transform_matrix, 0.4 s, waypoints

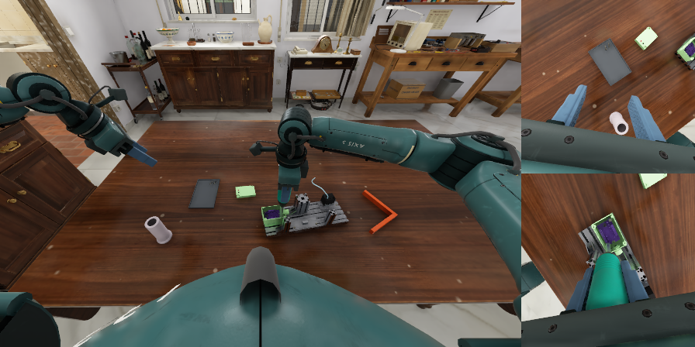R 422 -69 173, 0 0 -100, 100 -10 0, 36. L 480 314 259, 30 -30 -91, -71 -71 0, 60. Base. Head 0 45. Camera 110 0 560, 71 0 -71, 0 -100 0
right matrix: 0.098 0.995 0.003 0.422 0.995 -0.098 0.001 -0.069 0.002 0.003 -1.000 0.173; gripper: 0.036
left matrix: 0.640 -0.708 0.298 0.480 -0.641 -0.706 -0.302 0.314 0.424 0.002 -0.906 0.259; gripper: 0.060
base: 0.000 0.000 0.000
head: -0.001 0.787

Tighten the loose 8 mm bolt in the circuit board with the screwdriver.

right matrix: 0.097 0.995 0.003 0.422 0.995 -0.097 0.006 -0.069 0.007 0.002 -1.000 0.168; gripper: 0.000
left matrix: 0.640 -0.708 0.297 0.481 -0.641 -0.706 -0.302 0.314 0.424 0.003 -0.906 0.259
